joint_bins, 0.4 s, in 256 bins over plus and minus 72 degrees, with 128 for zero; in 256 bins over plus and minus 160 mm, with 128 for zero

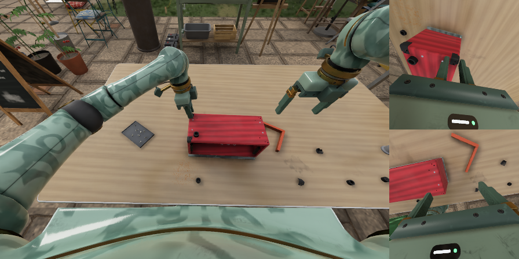R joints 101 69 -87 117 133 -117 87, 421 -331 271, 0 0 -100, 0 -100 0, 110. L joints 71 14 -65 83 112 -116 7, 496 17 167, -9 -21 -97, 99 -6 -8, 24. Torso joints 323. Base. Head 0 57. Camera 142 0 585, 54 0 -84, 0 -100 0

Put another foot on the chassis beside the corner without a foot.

128 128 128 128 128 128 128 255 129 128 128 128 129 127 129 98 128 128 128 128 128 128
